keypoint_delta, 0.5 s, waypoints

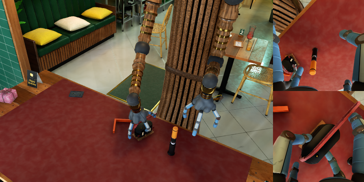R 87 1191 1242, 25 95 17, 63 -2 -77, 59, tips 0 -39 178, 116 0 177, 0 41 178, -115 0 177. L 418 990 1098, 0 100 0, 90 0 -43, 160, tips 0 90 179, 144 0 159, 0 -90 179, -146 0 158. Base. Camera 1267, 2 58 81, 100 -4 0

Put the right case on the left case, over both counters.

R500503500509499489490501511t500523489i500500500m500467484r500500500 L500500500504500498496500502t500500500i502500499m500500500r500500500 B500501500
